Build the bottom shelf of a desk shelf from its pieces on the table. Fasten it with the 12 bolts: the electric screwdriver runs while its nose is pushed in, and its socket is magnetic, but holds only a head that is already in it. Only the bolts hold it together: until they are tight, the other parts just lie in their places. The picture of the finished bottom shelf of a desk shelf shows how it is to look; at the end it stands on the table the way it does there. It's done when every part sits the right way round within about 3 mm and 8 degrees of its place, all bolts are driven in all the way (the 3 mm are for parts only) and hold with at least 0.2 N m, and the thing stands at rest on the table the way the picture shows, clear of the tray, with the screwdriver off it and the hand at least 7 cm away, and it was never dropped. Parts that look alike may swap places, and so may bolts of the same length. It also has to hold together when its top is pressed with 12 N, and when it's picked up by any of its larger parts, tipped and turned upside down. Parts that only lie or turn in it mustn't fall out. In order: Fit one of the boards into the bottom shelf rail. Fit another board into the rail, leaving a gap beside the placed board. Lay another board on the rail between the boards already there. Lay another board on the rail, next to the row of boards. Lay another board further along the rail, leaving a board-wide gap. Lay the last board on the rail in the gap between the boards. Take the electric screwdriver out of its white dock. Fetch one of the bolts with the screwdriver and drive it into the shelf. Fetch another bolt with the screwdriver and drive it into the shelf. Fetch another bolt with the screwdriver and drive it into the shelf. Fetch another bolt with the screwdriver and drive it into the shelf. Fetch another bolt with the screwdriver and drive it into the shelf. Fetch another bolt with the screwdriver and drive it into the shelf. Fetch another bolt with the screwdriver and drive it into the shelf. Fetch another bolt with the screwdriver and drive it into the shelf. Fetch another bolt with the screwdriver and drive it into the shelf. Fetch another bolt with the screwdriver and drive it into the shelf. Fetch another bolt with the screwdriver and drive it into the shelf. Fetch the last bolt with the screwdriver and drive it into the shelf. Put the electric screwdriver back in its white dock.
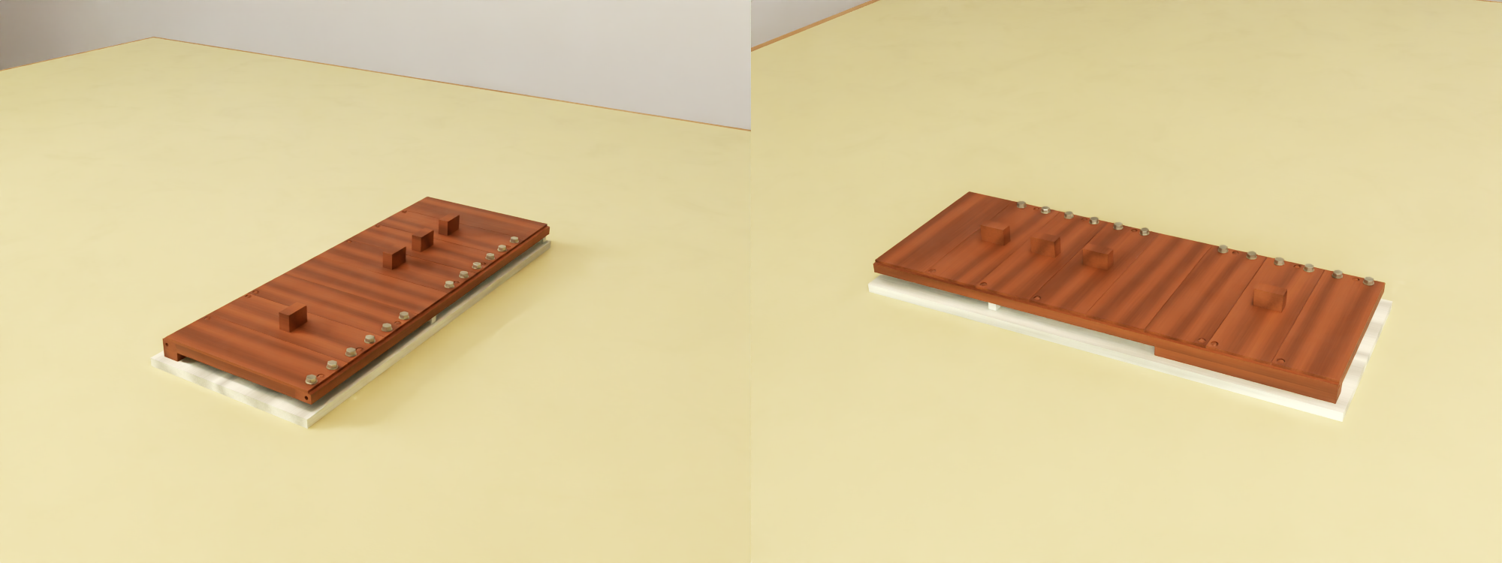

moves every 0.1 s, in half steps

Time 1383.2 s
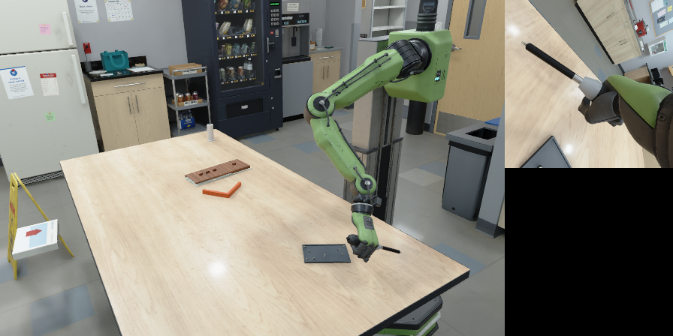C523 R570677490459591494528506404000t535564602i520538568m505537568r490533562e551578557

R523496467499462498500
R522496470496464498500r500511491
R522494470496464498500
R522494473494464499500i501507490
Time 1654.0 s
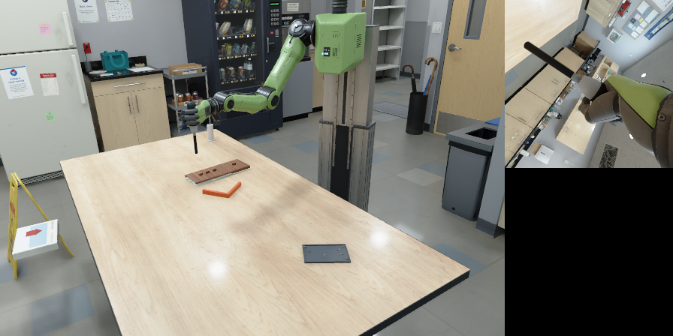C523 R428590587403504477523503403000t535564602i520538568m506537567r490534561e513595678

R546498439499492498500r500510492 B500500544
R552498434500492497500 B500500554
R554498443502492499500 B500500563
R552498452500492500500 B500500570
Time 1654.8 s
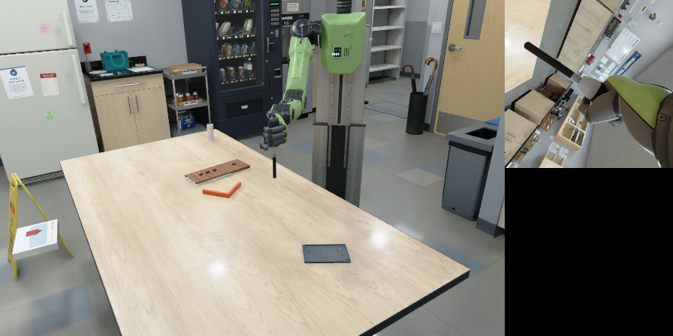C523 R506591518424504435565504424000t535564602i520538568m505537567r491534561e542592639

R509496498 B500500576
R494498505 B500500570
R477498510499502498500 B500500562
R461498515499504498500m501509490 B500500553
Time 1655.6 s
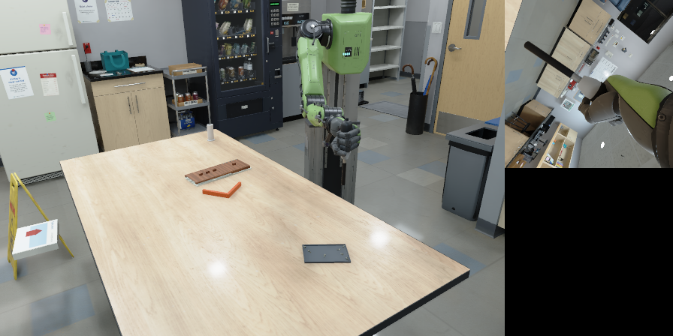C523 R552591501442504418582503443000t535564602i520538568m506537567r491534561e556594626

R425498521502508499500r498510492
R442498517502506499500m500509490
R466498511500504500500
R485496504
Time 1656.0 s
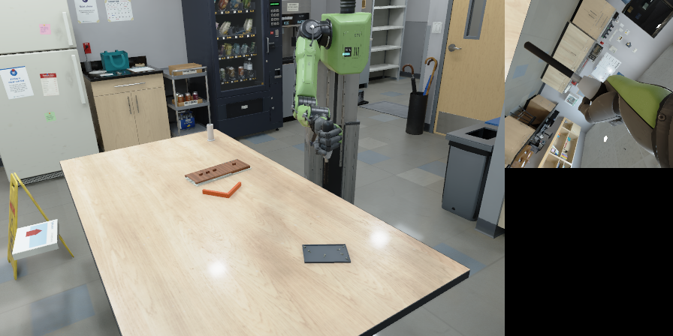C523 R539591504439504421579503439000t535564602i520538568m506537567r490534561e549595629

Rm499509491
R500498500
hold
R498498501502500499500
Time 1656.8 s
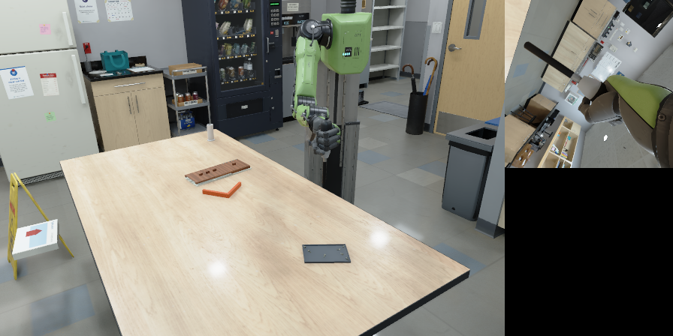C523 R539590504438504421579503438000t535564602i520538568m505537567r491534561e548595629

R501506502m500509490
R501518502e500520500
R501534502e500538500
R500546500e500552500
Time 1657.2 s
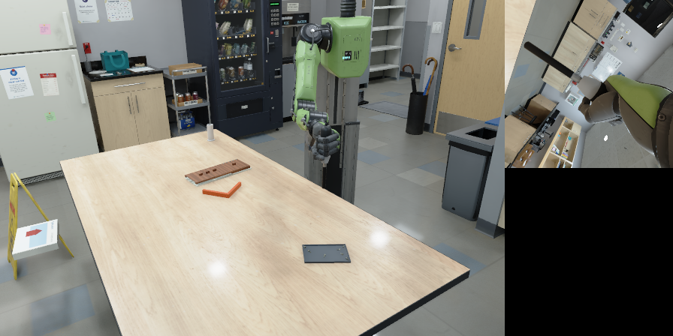C523 R539595505438504421579503438000t535564602i520538568m505537567r491534561e548599629

R502552499500500500500e500558500
R503560500m501509490r499509492e502566499
R501566502e502574499
R501564502e500580497
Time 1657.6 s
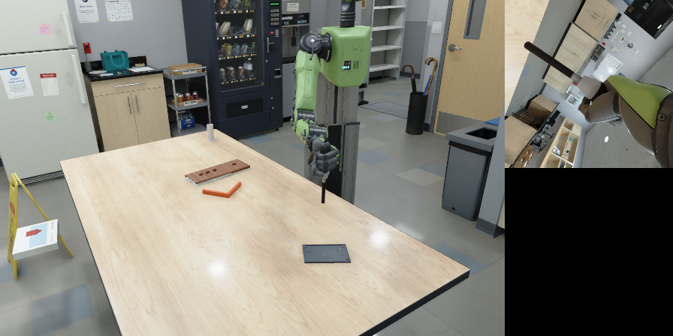C523 R539609505439504421579503439000t535564602i520538568m506537567r491534561e548609630

R503560500e499584496
R502550499e501582494
R502540499m500509490e498576494
R502526499e498562494
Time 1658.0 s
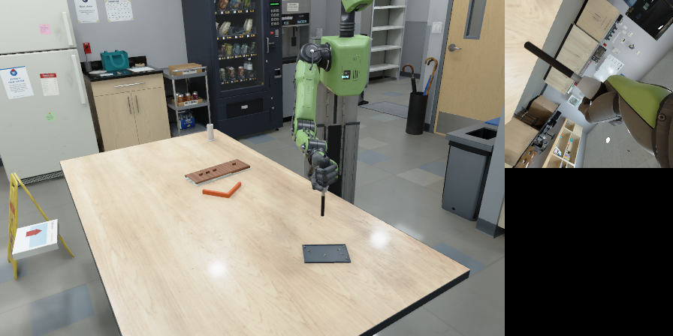C523 R539620505439504421579503439000t535564602i520538568m506537567r491534561e548620630

R503510500e499544496
hold
Rm499509490
hold
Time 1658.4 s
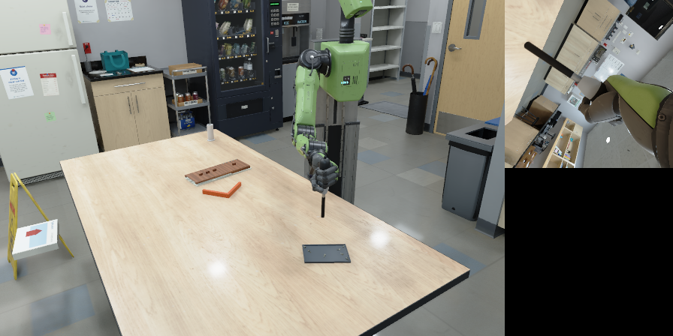C523 R539620504438504421579503438000t535564602i520538568m505537567r491534561e548625629

hold
hold
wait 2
R501502502
R501512502e500514500
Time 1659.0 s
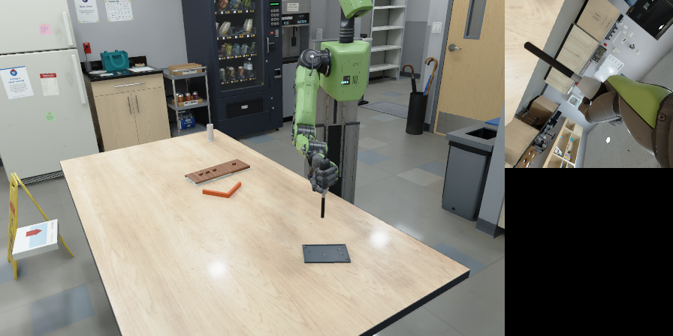C523 R539621505438504421579503438000t535564602i520538568m505537567r491534561e548625629

R501526502m500509491e500530500
R502540499e500544500
R502548499e502552499
R503558500e500562500
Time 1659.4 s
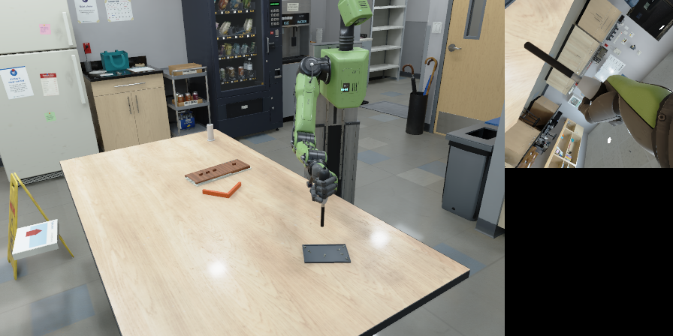C523 R539630504438504421579503438000t535564602i520538568m505537567r491534561e548633629

R501564502e500570500
R501566502e499578498
R501564502e500582497
R503558500e499584496
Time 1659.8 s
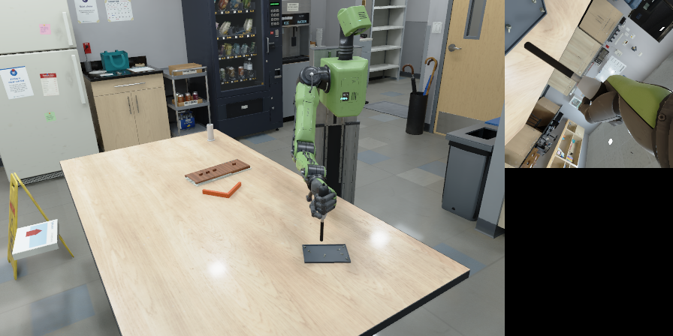C523 R539643505439504421579503439000t535564602i520538568m505537567r491534561e548643630

R502546499i500507490r498510493e499580493
R502534499e499570493
R502518499m501509491r499510493e499556493
Re499536496
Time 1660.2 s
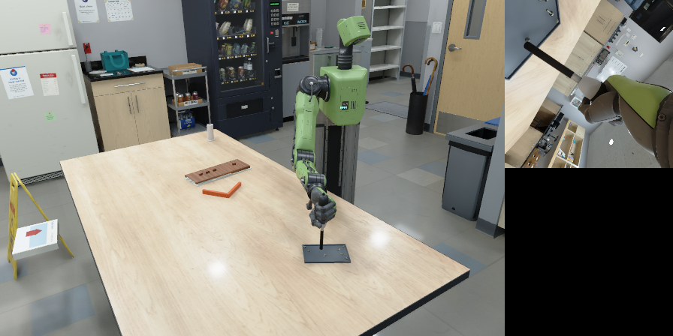C523 R539651505438504421579503439000t535564602i520538568m506537567r490534561e548653630

hold
hold
Ri501506490
hold
Rm500509490
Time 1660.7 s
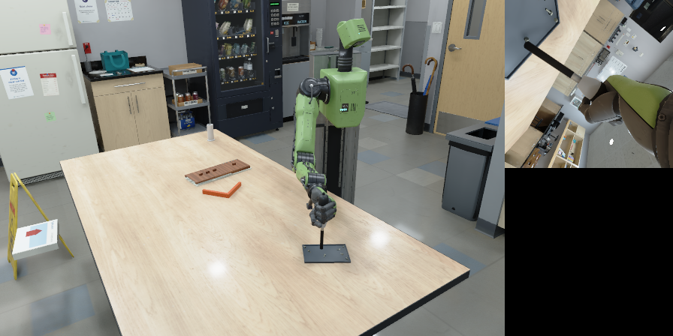C523 R539650504438504421579503438000t535564602i520538568m506537567r490534561e548655629

hold
R501500502
hold
hold
hold
Rm499509490
hold
hold
hold
Ri501506490
hold
hold
hold
Rm500509490
Rr500510492
hold
Rm501509490
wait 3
Rr499510492
hold
Rm500509490
hold
Rm499509490
Rr498510492
hold
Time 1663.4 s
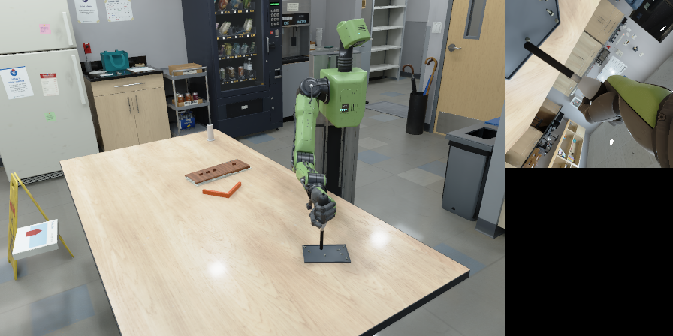C523 R539651505438504421579503438000t535564602i520538568m505537567r491534561e548655629

hold
hold
hold
hold
hold
hold
Rr500510493
Rm500509490
hold
hold
hold
hold
hold
Rm501509490
hold
hold
hold
Rr499510492
hold
Rm500509491
hold
Rm499509491r498510492
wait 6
Rr499510492
hold
hold
Rr500510492
hold
R500502490m501509490
R499510473i501507491
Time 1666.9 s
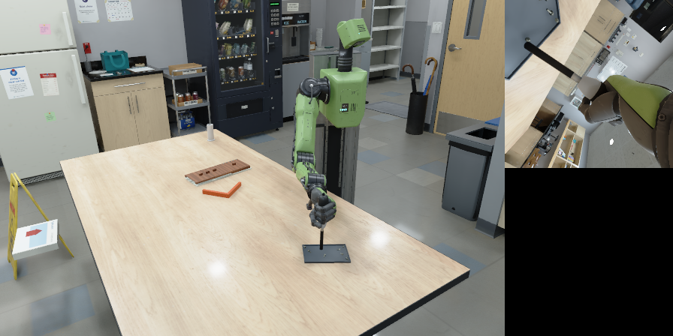C523 R538651504438504421579503438000t535564602i520538568m505537567r491534561e548655629

R498510471502500499500
R501506484
Rr499510493
Rm500509490
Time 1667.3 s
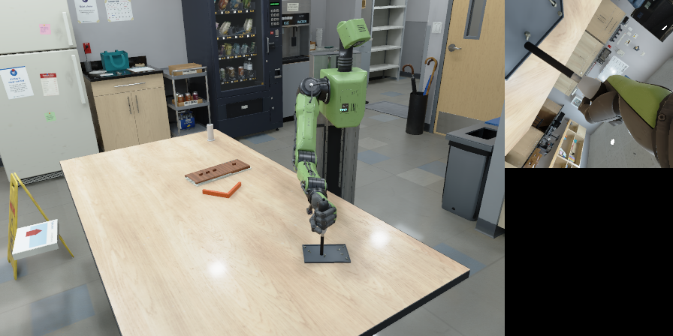C523 R538653500438504422578503438000t535564602i520538568m506537567r491534561e549652625

hold
hold
hold
Ri501506490m499509490
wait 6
Rr498509492
hold
Rm500509490
hold
hold
hold
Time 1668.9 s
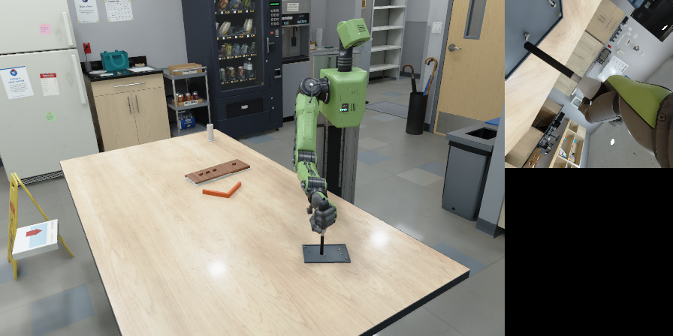C523 R538653500438504422578503438000t535564602i520538568m505537567r491534561e549652625

Rr500510492
hold
hold
hold
Rm501509491
hold
hold
hold
hold
Rm500509490r499510493
hold
hold
Rm499509490
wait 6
Ri500507490
hold
hold
Rr498509492
Rm500509490
hold
hold
hold
Ri501506490r500510492
Rm501509490
hold
hold
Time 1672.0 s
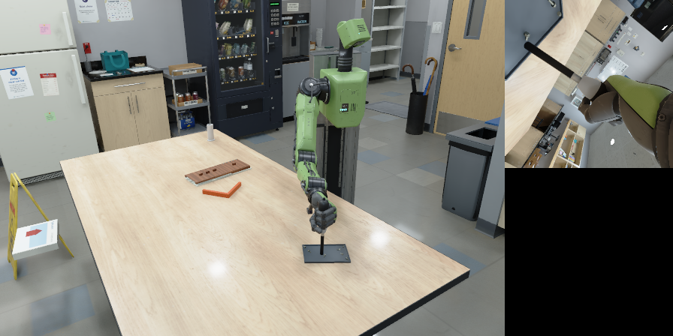C523 R538653500438504422578503438000t535564602i520538568m505537567r491534561e549652625

hold
hold
hold
hold
Ri501506490m500509491
hold
hold
hold
Rm499509490
hold
hold
Rr499510493
hold
hold
hold
hold
hold
Rm500509491
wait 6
Rm501509490
R504498502
R512500503r499509492
R520502502502498499500
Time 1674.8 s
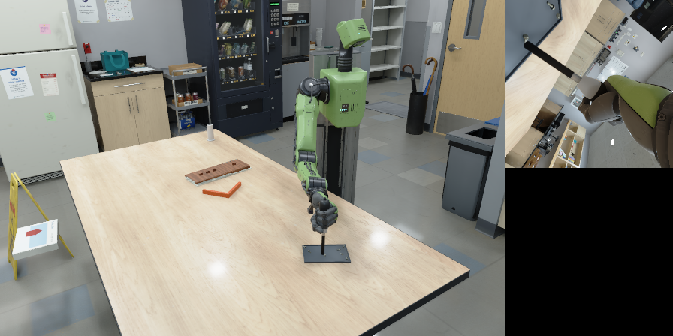C523 R540653500438504421579503439000t535564602i520538568m506537567r491534561e550652625

R517504502
R508504501m500509490
R501504502
hold
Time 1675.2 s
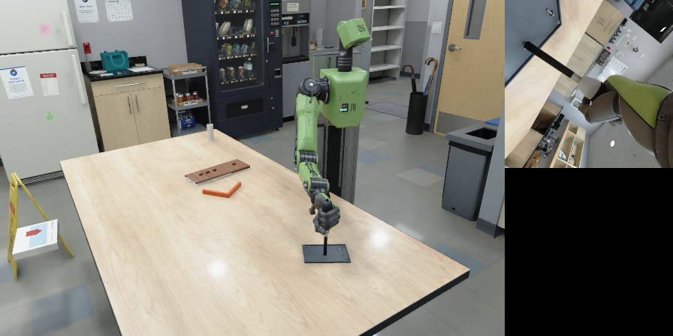C523 R541654500439504421579503439000t535564602i520538568m506537567r491534561e551653626

R500502500
R499502498
R492502499m499509490
R483502498500502500500
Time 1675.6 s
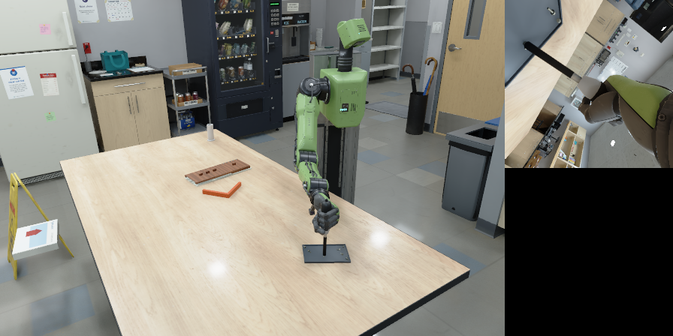C523 R540654500438505421579503439000t535564602i520538568m505537567r490534561e550652625

R478502497500502500500
R478502497500502500500
R479502496500502500500
R479502496500502500500
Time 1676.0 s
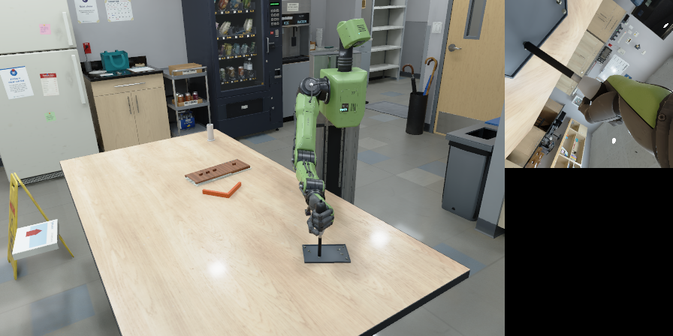C523 R535654499437505423578503437000t535564602i520538568m505537567r490534561e548651625

R479502496500502500500
R478502497500502500500i501507490
R476502496501502502500
R478502494500502503500m500509491r499510493
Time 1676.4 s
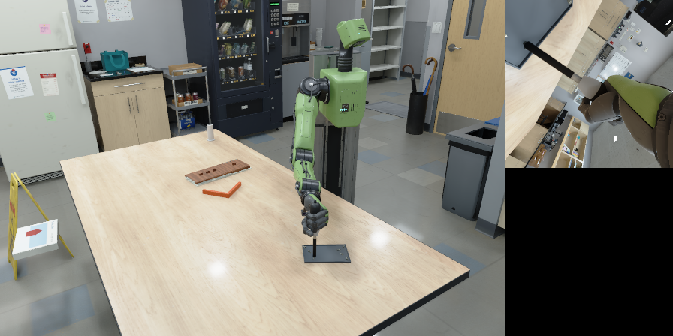C523 R531654499436505424576503436000t535564602i520538568m505537567r490534561e546650624

R479500496498502501500
R478500497500502500500
R476502496
R478502494500502503500m501509490
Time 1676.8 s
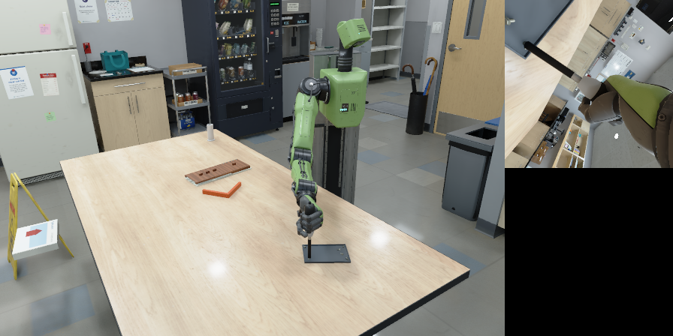C523 R526654498434505425575502434000t535564602i520538568m505537567r490534562e544648623

R488502494
R494502495
R497502492
R497502492498500501500
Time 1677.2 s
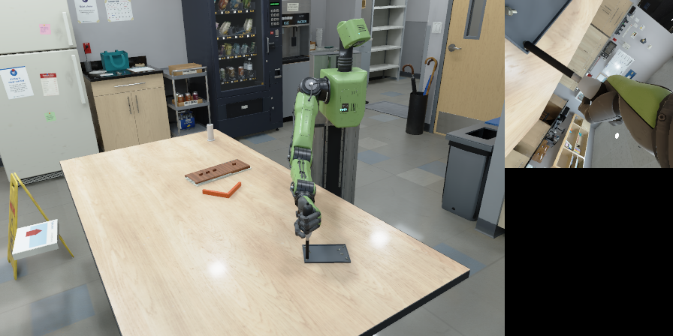C523 R525654497433505426574503433000t535564602i520538568m506537567r490534562e544647621

hold
Rm500509490
R501500502
R501498502r499509492
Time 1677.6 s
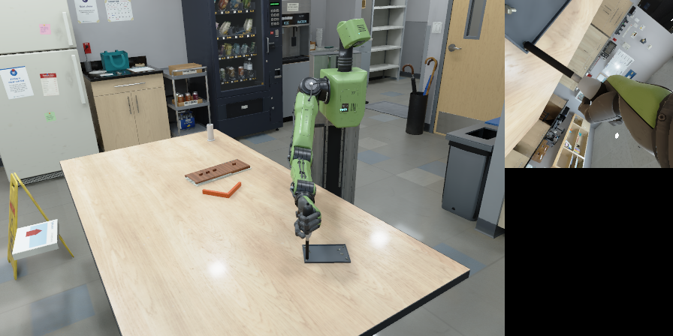C523 R525654497433505426575503433000t535564602i520538568m506537567r490534562e544647621

R500496500
R500494500
R500492500
R497490500m499509490
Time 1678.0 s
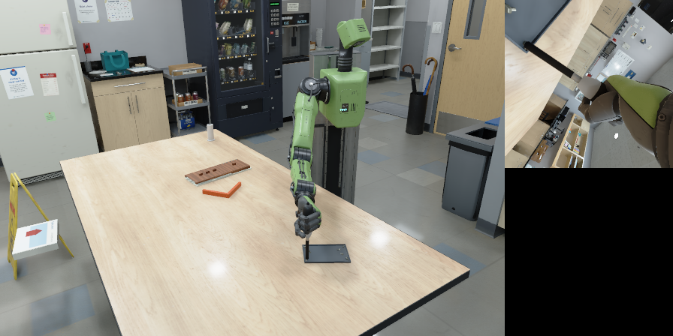C523 R525654497433505426575503433000t535564602i520538568m506537567r490534561e544647621

R487490500500502500500
R482492499
R487496500
R496498501r500510492
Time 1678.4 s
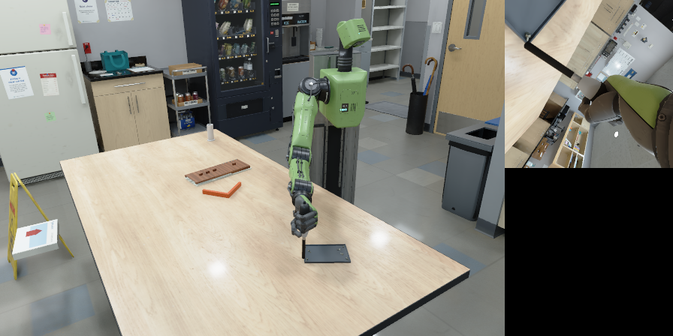C523 R522653497432504426574503433000t535564602i520538568m505537567r491534561e543646621

hold
hold
hold
Rm500509490
hold
hold
hold
Rr499510492
hold
hold
Rm501509491
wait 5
Rm499509490
Rr498510493
Ri501507491
hold
hold
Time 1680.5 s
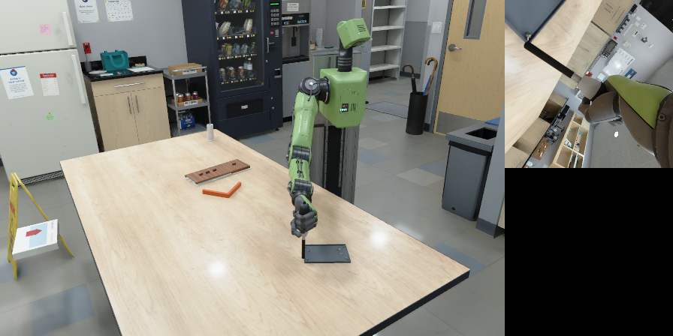C523 R522653497432504426574503433000t535564602i520538568m505537567r491534561e542646621

hold
hold
hold
Rr500510492
hold
hold
hold
Ri501506490
Rm501509490
hold
hold
hold
hold
hold
Rm500509490
hold
hold
Rm499509490
Rr498510492
hold
hold
Ri500507490
hold
hold
Rr500510492
hold
hold
hold
Ri501506490m501509491
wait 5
Rm500509490
Ri501506490
hold
hold
Rm499509490
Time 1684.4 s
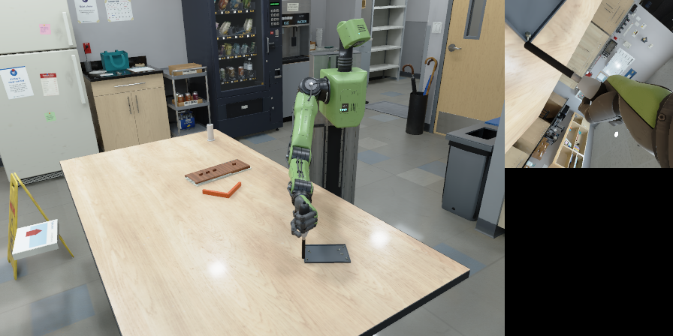C523 R522653497432504426574503432000t535564602i520538568m505537567r491534561e542646621

Rr499510492
hold
hold
hold
hold
hold
hold
Rm500509490
hold
hold
hold
Rr498510492
hold
hold
hold
hold
Rm501509490r499510493
hold
hold
Rr500510492
hold
hold
hold
Rm499509491
hold
hold
hold
hold
hold
hold
hold
Rm500509490r499510492
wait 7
Rr498510493
hold
hold
hold
hold
Rr499510492
hold
Rm501509490
Rr500510492
R500494500
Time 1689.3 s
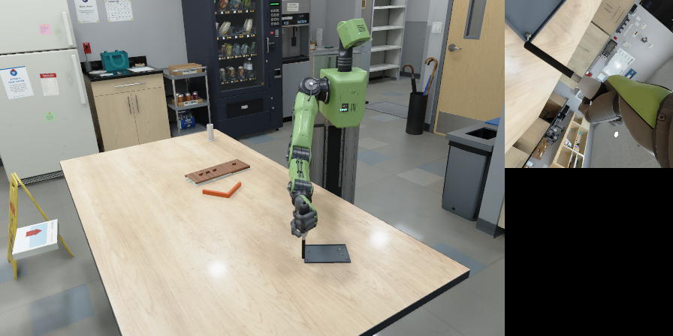C523 R522653497432504426574503432000t535564602i520538568m506537567r491534561e542646621

R501486502
R501482502
R501490502502500499500m500509490
hold
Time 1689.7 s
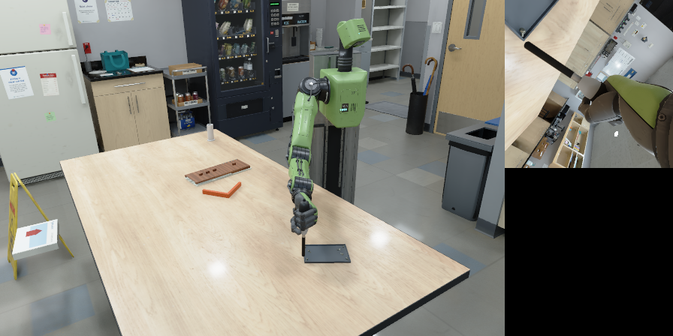C523 R522651497432504427573503432000t535564602i520538568m506537567r491534561e542646621

hold
Rm499509490
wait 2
R503496500
R503490500
R503476500r499510492e500480500
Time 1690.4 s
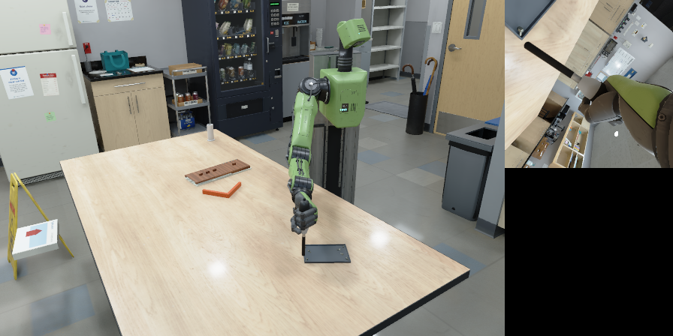C523 R522650497432504427573503432000t535564602i520538568m505537567r491534561e542646621

R501462502e500462500
R501450502e500446500
R501444502e501440502
R501436502m500509490e500432500
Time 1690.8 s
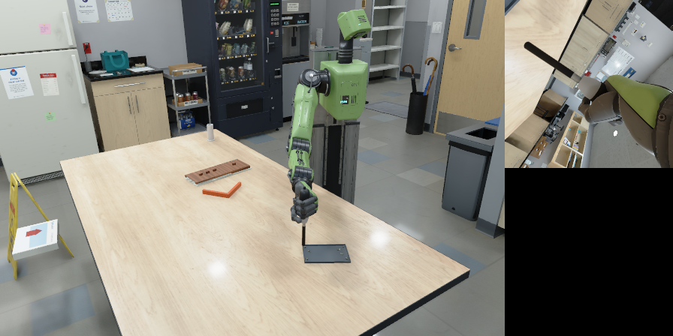C523 R522639496432504427573503432000t535564602i520538568m505537567r491534561e542637621

R501430502e501426502
R501432502e501420502
R502438503e502416503
R502446503e502420503
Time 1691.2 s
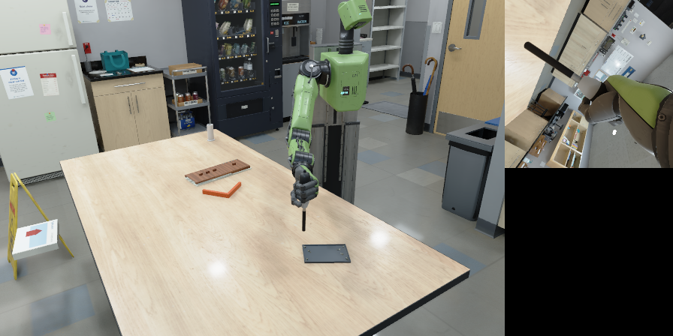C523 R522625496432504427573504432000t535564602i520538568m505537567r491534561e542627620

R502456503e504426505
R502472503e504438505
R502488503e504458505
hold
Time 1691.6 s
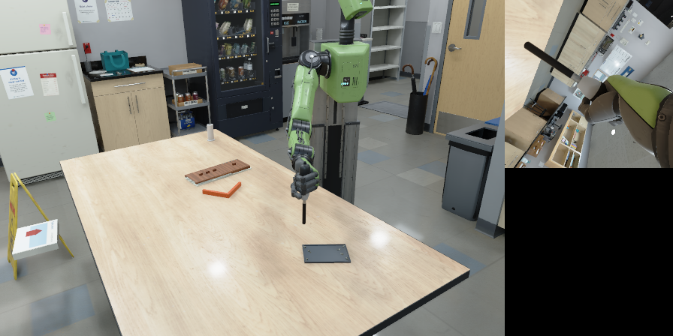C523 R522620497432504427573503432000t535564602i520538568m505537567r491534561e542617621

Rr498510492
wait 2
Ri501507490m501509490
hold
Rr499510493
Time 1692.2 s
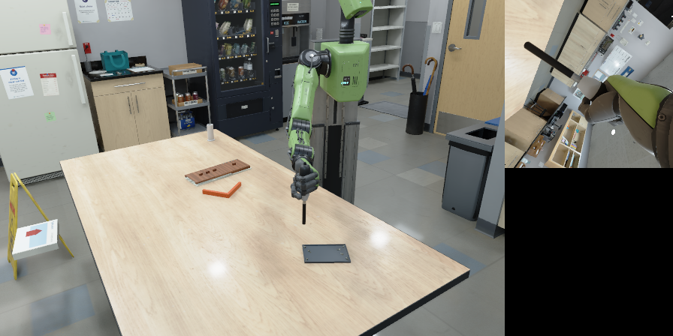C523 R522621497432504427574503432000t535564602i520538568m506537567r490534561e542616621

R500494500
R500484500e500486500
R501468502r500510492e500470500
R504454502m500509490e501454502
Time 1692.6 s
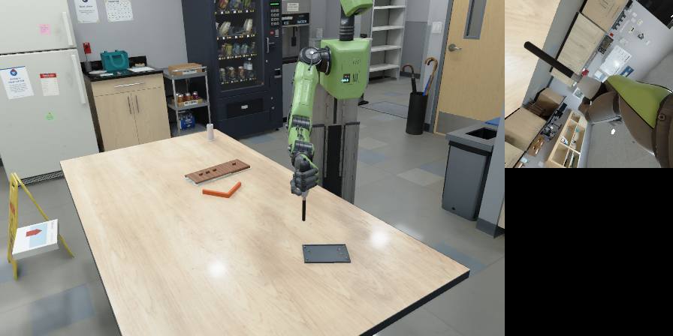C523 R522616497432504427573503432000t535564602i520538568m506537567r491534561e542613621

R502446503e501446502
R501438502e500436500
R500432500e500428500
R503430500m499509491e501422502
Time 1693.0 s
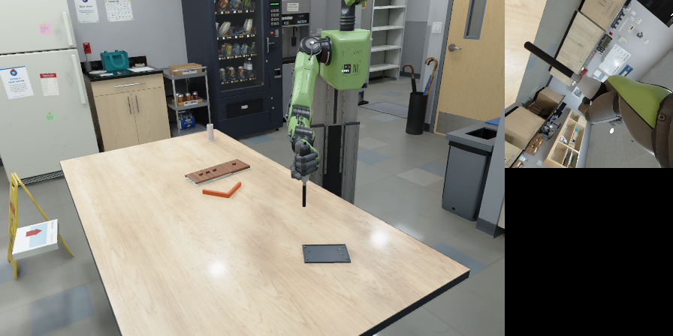C523 R522603496432504427573503432000t535564602i520538568m506537567r491534561e542603621

R502434503e502418503
R502442503e502418503
R502450503e502422503
R502464503r499510492e504432505
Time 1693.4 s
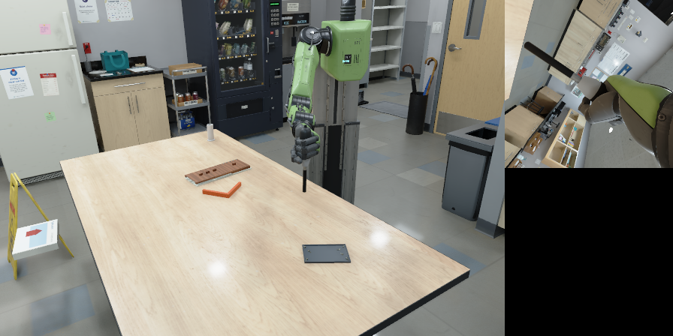C523 R522592496432504427573503432000t535564602i520538568m505537567r491534561e542593620

R502482503e502448506
Re502466503
hold
R501500502
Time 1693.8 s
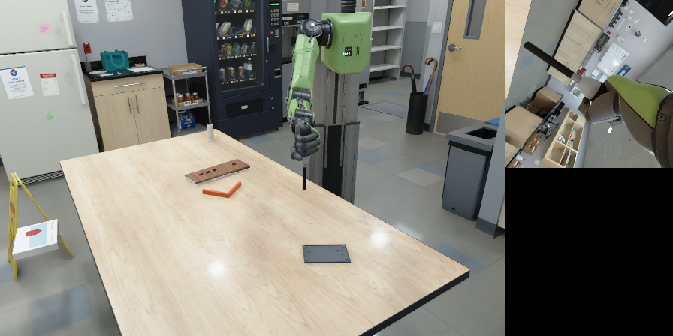C523 R522591497432504427574503432000t535564602i520538568m505537567r491534561e542586621

Rm500509490
hold
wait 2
B500500501
R510496497 B500500510
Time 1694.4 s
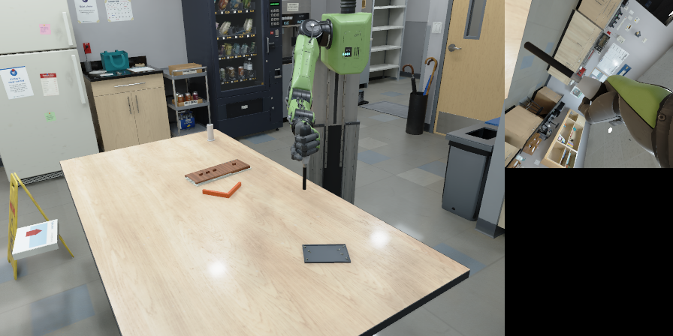C523 R522591497432504427574503432000t535564602i520538568m505537567r491534561e542586621

R537498489499496498500r498510492 B500500525
R574498478499492498500 B500500542
R599498474500490500500 B500500555
R603496476500488500500 B500500565
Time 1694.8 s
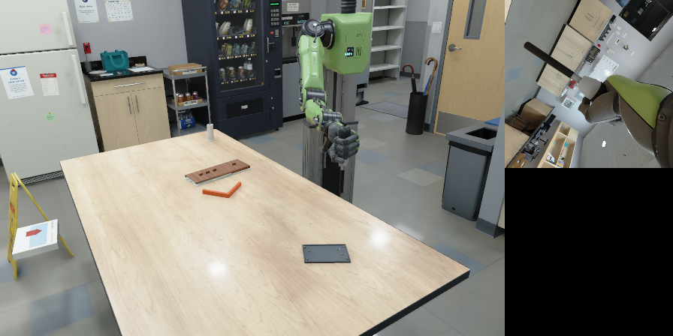C523 R557591487445504417583503445000t535564602i520538568m505537567r490534561e558584613

R589498487502490499500 B500500571
R564496498502492499500m501509490r499510492 B500500573
R535496503 B500500570
R506498505 B500500563
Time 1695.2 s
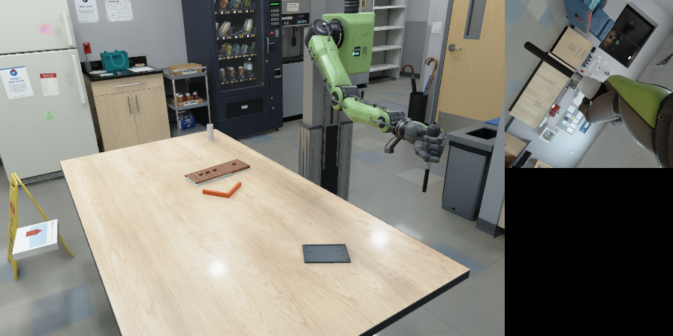C523 R617591483468504405595503468000t535564602i520538568m506537567r490534561e586581605

R476496501502502499500r500510493 B500500551
R446498496502506499500 B500500538
R419498490500510500500m500509490 B500500522
R402498488500510500500 B501500507
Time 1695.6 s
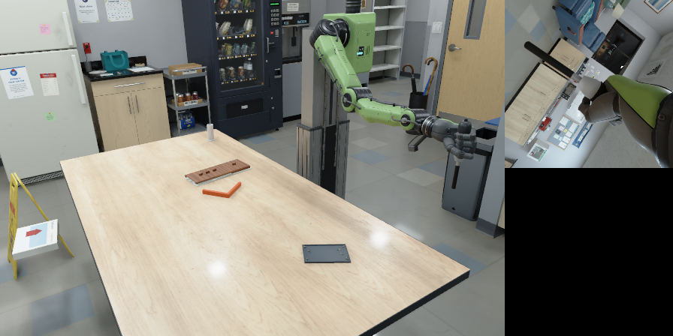C523 R633591485476504403597503476000t535564602i520538568m506537567r491534561e592583604

R402498488502510499500 B506500499
R424498493502508499500 B514500498
R458500495m499509490 B522500500
R487502493501502502500 B529500500
